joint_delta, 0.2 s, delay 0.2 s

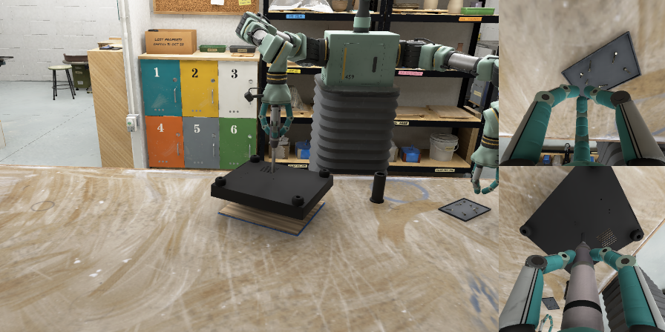R joints 115 40 -127 73 -93 91 2, 587 -348 263, 2 1 -100, -100 10 -2, 23, tips 0 -19 146, 19 11 146, -16 8 146. L joints 88 45 -111 80 -110 80 -43, 550 329 72, -1 -1 -100, 57 -83 0, 9, tips 0 12 146, 11 -6 146, -11 -6 147. Torso joints 374. Base. Camera 1805 -383 641, -93 -3 -38, -4 100 1

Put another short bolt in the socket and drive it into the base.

R501500500501500501500497t502527483i460477464m537484472 L484497499493497481478501t500500500i500500500m500500499 B500500500
